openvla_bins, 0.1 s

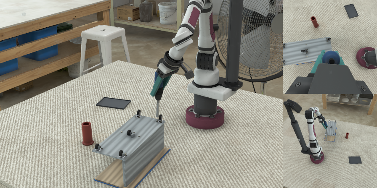R 59 -10 1569, -33 70 64, 68 -30 67, 33. Camera 887, -3 -91 -41

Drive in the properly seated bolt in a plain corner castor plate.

128 130 128 129 127 129 73
